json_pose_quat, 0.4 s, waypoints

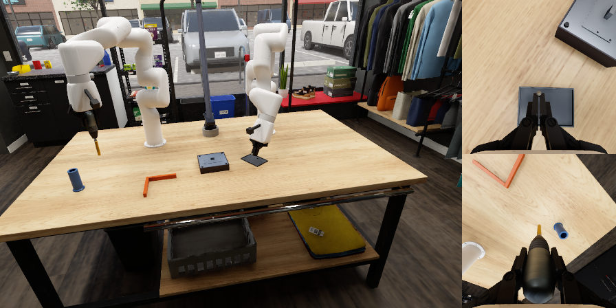R 453 -500 297, 1 -1 -100, 61 -79 1, 36. L 411 178 62, 25 -41 -88, -83 -56 2, 2. Camera 1522 -112 629, -88 14 -45, 17 98 -4
{"right": {"position": [0.453, -0.500, 0.297], "rotation": [0.007, 0.947, 0.322, 0.000], "gripper": 0.036}, "left": {"position": [0.411, 0.178, 0.062], "rotation": [0.127, 0.856, -0.454, 0.214], "gripper": 0.002}}

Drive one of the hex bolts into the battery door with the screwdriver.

{"right": {"position": [0.446, -0.401, 0.294], "rotation": [0.003, 0.888, 0.460, -0.001], "gripper": 0.000}, "left": {"position": [0.408, 0.175, 0.067], "rotation": [0.212, 0.769, -0.529, 0.289], "gripper": 0.000}}
